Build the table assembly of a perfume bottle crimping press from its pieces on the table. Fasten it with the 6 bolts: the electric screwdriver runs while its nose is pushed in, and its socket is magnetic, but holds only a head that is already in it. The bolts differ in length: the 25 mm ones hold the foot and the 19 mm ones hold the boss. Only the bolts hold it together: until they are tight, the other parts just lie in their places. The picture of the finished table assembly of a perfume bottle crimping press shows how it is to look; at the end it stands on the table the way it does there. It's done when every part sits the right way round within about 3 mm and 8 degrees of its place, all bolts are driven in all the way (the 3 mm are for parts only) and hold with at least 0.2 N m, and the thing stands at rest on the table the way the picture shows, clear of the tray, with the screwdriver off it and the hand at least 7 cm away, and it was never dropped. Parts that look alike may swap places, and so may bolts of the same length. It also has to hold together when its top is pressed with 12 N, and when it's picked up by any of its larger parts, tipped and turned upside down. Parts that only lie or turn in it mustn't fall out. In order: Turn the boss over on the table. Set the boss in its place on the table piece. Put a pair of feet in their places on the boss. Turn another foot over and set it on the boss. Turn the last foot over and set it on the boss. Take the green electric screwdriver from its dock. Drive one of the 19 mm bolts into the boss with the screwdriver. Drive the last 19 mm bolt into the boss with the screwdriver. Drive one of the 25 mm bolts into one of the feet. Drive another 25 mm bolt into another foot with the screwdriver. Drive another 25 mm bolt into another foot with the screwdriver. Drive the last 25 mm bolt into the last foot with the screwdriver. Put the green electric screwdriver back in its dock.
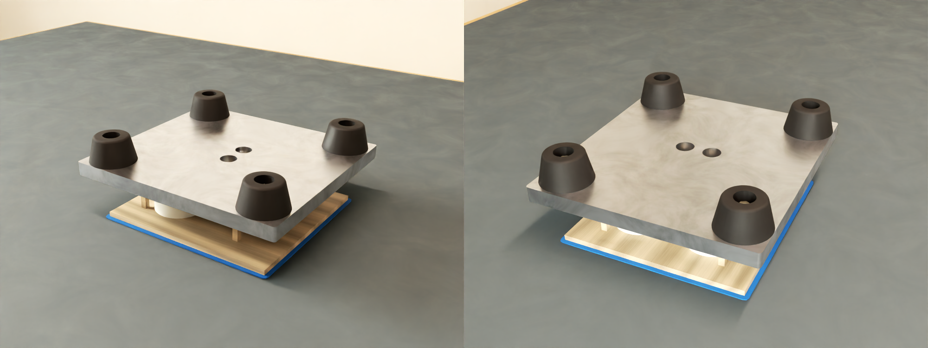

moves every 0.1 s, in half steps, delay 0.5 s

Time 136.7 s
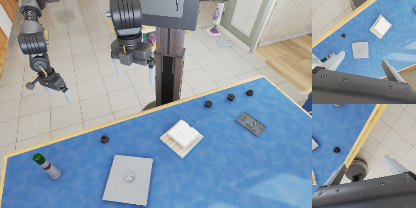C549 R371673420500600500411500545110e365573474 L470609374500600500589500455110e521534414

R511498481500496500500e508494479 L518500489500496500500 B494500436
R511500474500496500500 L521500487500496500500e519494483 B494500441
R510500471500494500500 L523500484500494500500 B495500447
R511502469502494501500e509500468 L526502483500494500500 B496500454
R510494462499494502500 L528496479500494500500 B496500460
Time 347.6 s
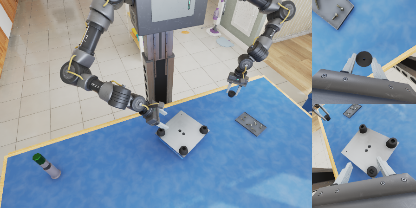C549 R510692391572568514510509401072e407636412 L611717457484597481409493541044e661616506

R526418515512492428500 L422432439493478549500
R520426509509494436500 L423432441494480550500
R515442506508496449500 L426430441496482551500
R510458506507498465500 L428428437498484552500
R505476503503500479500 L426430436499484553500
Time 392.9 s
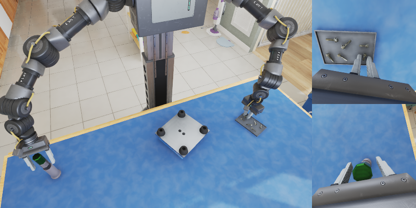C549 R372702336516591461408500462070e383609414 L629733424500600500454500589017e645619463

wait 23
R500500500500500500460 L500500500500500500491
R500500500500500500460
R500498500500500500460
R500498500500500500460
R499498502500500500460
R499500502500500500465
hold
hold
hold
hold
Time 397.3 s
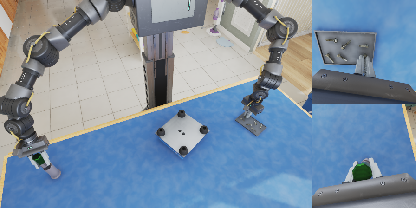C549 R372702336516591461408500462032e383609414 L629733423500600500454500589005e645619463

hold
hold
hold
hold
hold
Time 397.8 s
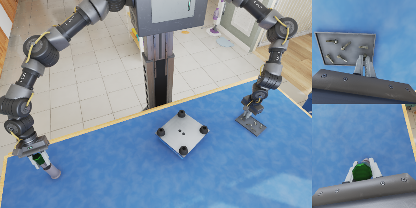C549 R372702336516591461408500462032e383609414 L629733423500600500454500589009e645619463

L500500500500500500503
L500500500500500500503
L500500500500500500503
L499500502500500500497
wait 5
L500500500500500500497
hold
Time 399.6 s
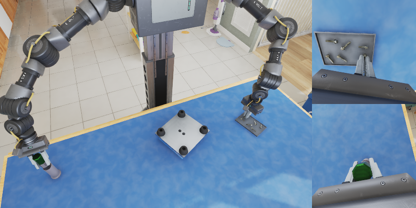C549 R372702336516591461408500462032e383609414 L628733423500600500454500589004e644619463

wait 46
R499492502 L500492500
R499480502 L500484500
R499458502 L497468498499500502500
R502434501 L489456498497498505500
R502418501 L472450496488496514500
R500410500 L452450491480494523500
R502404501 L427454483467492537500
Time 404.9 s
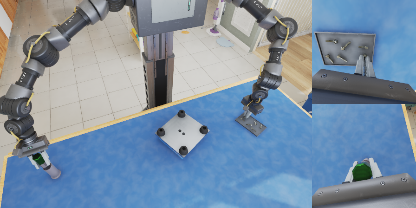C549 R372702336516591461408500462032e382608415 L628732423500600500454500589004e645618463

R505402503500498500500 L407456476458490549500
R520410505500494500500 L392456475453488558500
R539426504500490500500 L386452473451488561500
R566448506502486501500 L383452471449488563500e497546570
R587468509502482504500 L383450471450488566500
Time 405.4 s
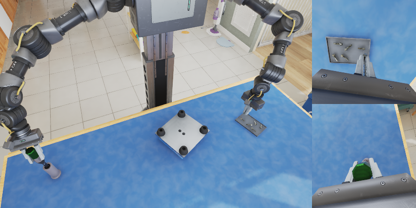C549 R371684336516591461407500462032e374597420 L621721421489599490451504587004e653613472

R601480513504478505500 L386450473450490566500
R608486517505476503500 L390452478452492567500
R613486520503474502500 L400454481456494560500
R612488521503474502500 L413458482463496552500
R613488524503474502500 L435468488472496540500
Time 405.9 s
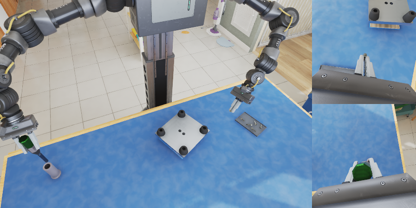C549 R383665337518591464411499454032e372590422 L590708414444566449438508578004e656622490

R609488526503476502500 L457480494482498527500
R607488530503476502500 L480490498490498513500
R607486534502476501500
R611486536502476501500 L499500502499500502500
R610488538502476501500e535500463
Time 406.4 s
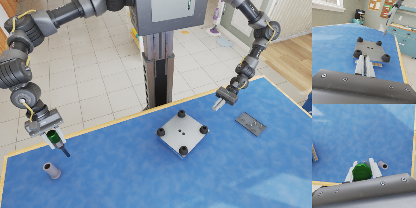C549 R409663341522593470422498437032e375591417 L568698410427517433432501574004e643642496

R610490538502476501500e537492459
R608492542503476499500e540484459
R608492542503476499500e547484455
R609490540503476499500e552484454
R606492541503476499500e557486454
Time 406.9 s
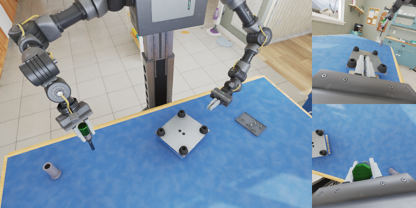C549 R439660349526594478439498421032e382594410 L564696410427506432432500573004e640645496

R607490543501478498500e561484454
R605488547501478498500
R602486548501478498500e569482457
R605484547501478498500
R606486545501478498500e583486460
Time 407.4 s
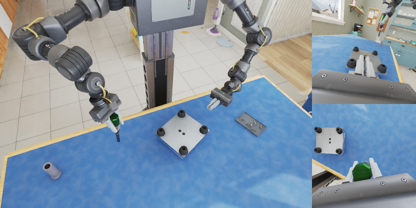C549 R464659358530594485455500411032e394590398 L564696410427506432432500573004e639645496

R603490550501478498500
R599494553499478497500
R598494554499478497500
R599490553500478496500 L500498500
R602488552502478497500e594496481
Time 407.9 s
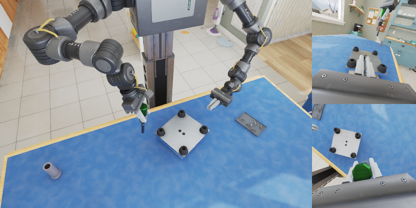C549 R494656370533594492475501403032e412587387 L564696410427506432432500573004e640645496

R601488554499480497500
R600486555499480497500
R598484559500480496500
R592486560500480496500
R590488559499480495500e589494506
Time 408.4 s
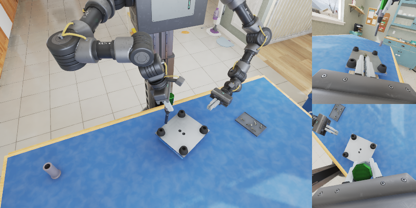C549 R520654383536593499494502400032e435588380 L564696409427506432432500573004e640645496

R592490560499480495500 Le499498497
R591490562500480496500
R587492557500482496500
R575502550500486496500
R555510537499490495500
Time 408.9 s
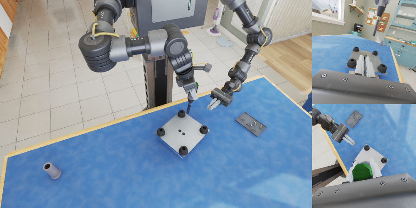C549 R542652395538592505510501401032e459587379 L564696410427506432432500573004e640646496

R533516524499494497500
R514522512
R504524505500498500500
R499518502
R499512502
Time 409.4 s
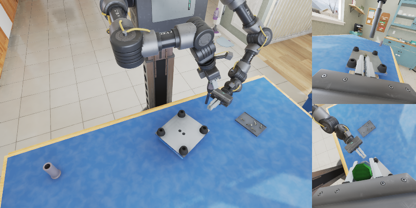C549 R566652409541591511526500403032e480587383 L564696410427506432432500573004e640645496

hold
hold
hold
hold
hold
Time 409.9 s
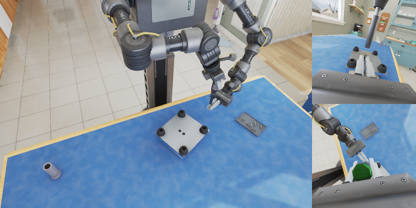C549 R567657411541591512528500404032e482591385 L564696409427506432432500573004e640645496

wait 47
R500504500
R500512500
R500514500
R500510500
R499506502
R498506503 L499498502
R499506502
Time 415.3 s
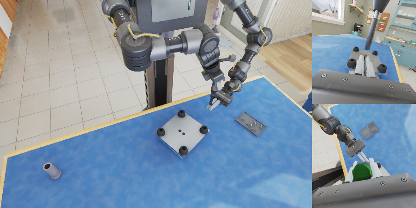C549 R568658411541591512528500404032e482592385 L564696410427506432432500573004e640645496

R500504500
R498506499
R498510499
R498512499
R500512500 L498494499497500501500
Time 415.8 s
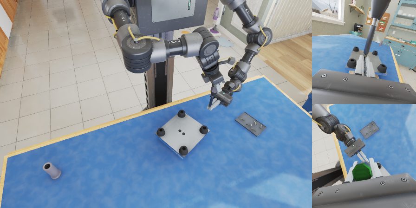C549 R568661411541591511528500404032e482594385 L564696410427506432432500573004e640645496

R500510500
L500494500
L500496500
hold
hold
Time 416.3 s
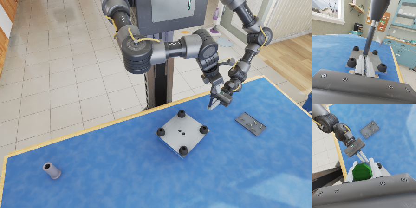C549 R568662411541591512528500404032e482595385 L564697410427507432432500573005e640645496

hold
R497500501
R497498501
R497498501
hold
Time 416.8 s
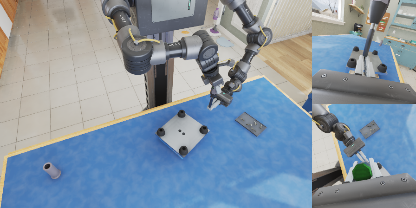C549 R568663411541591512528500404032e482596385 L564696410427507432432500573005e640645496

hold
hold
hold
hold
hold
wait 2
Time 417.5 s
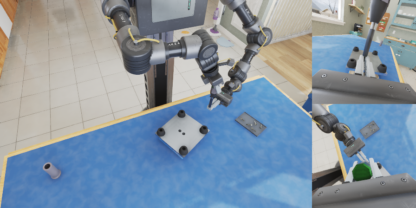C549 R568662411541590512528500404032e481595385 L564696410427506432432500573005e640645496

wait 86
L500498500500500500514
L500498500500500500513
hold
hold
hold
R501498498 L501498505
R502496497 L507498511
R500494496 L517498519504500505500
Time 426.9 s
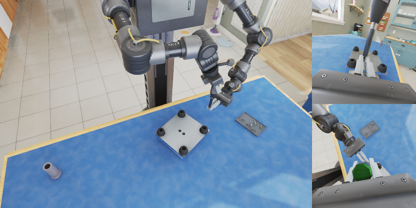C549 R567662411540591512528501404032e481595385 L564696409427507432432500573017e640645496

R498492496 L525502524512498507500
R487490490 L533506524527496513500
R473494479 L536508518544494521500
R449504461 L538514510561488531500
R429516447e421504480 L534516501576484537500
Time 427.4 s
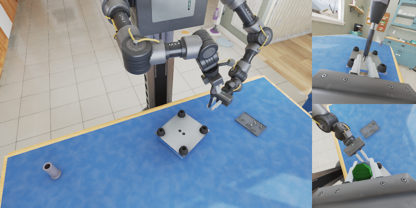C549 R567662411541591512528500404032e482595385 L566696411427506432432499573018e641644497

R415522439 L532518497581480540500
R412522440 L533514498581476540500
R416524442 L536518502584470539500
R424526447 L538516501582466538500
R438534455 L537516500580462537500
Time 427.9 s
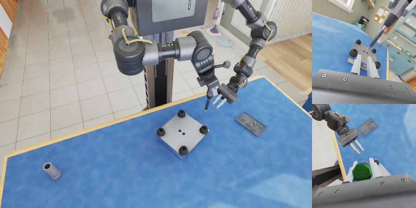C549 R556663402541591511528500404032e471595382 L576699414430524433432449553018e647639502

R452542463 L538516499578456536500e516478488
R470548476 L538516499577452535500
R484546488e488522505 L538516501575448534500
R495536497 L536516502572444530500
R498522499 L536516502570442527500
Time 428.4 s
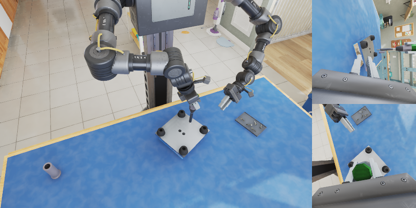C549 R537671389541591512528500404032e450599381 L585703414437548439451414483018e652633503

R500512500 L536516502568438526500
L536516502565434524500
L536514502563430523500
L536514502561428519500
L536514502558424515500
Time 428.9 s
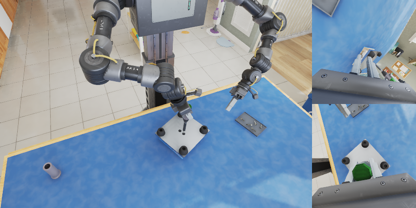C549 R534681387541591511528500404032e446604382 L594708414449570450497440420018e654629500

L536514502555422513500
L536516502551420511500e490500462
L537516503549418507500
L537516503546414504500
L536514502544412500500
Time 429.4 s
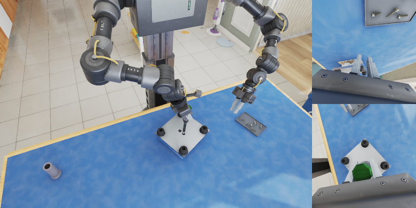C549 R534681386541591511528500404032e446605382 L603711415462584462553486416018e653629494

L536512502539412497500
L537510500535412495500
L537510503531412490500
L535514504528414488500
L530522504522426490500
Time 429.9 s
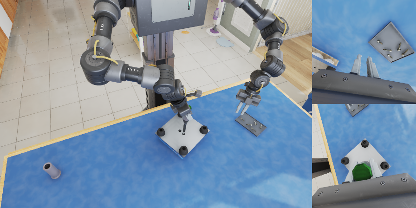C549 R534681386541591511528500404032e446605382 L612715415479595479596515475018e649630484

L521534503517444491500
L514542504511464493500
L507546504505482496500
L502538501501492498500
L498526499
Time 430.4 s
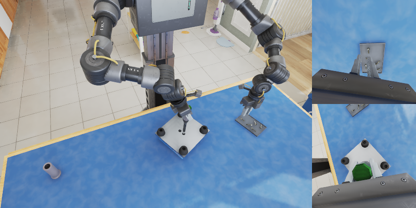C549 R534681386541591511528500404032e446605382 L622720416497600496584504553018e642633474

L498514499
hold
hold
hold
hold
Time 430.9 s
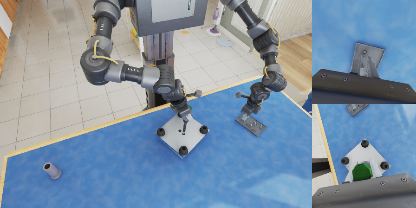C549 R534681386541591511528500404032e446605382 L623729416500600500577500564018e637637470

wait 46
R500502500
R499508502
R499516502
R499518502
R499514502
R499508502
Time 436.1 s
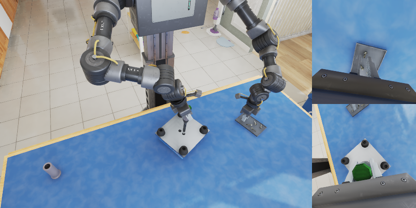C549 R534681386541591511528500404032e446605382 L623729416500600500577500564018e636637471

hold
hold
hold
hold
hold
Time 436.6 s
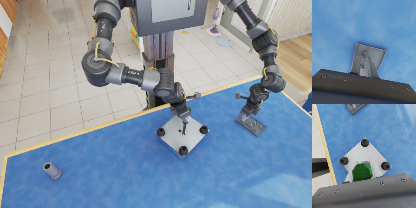C549 R534685387541591512528500404032e447607383 L623729416500600500577500564018e636637471

hold
hold
hold
hold
hold
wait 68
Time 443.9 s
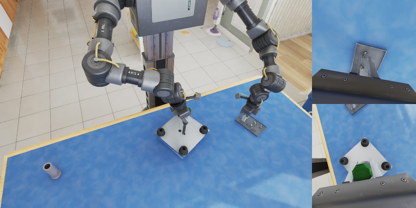C549 R534686387541591511528500404032e447607383 L623729416500600500577500564018e636637471

hold
hold
hold
hold
hold
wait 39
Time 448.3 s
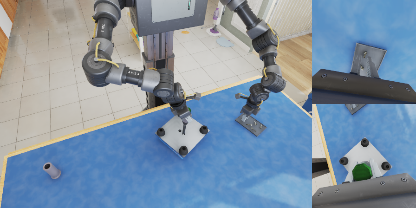C549 R534686387541591511528500404032e447607383 L623729416500600500577500564018e636637471

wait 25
R502498501 L500502500
R502500501 L502504501
R502502501 L502510501
R500502500 L502514501500498500500
R498502499 L499516502
R498504499 L499512502
R499504502 L502508501
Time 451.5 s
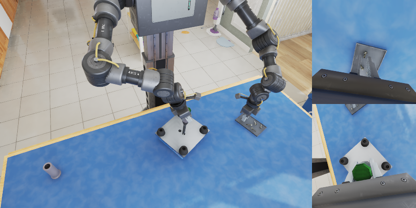C549 R534686387541591511528500404032e447607383 L623730416500600500577500564018e636637471

R499504502 L502504501
R499502502
R500502500
R500502500 L500500500
hold
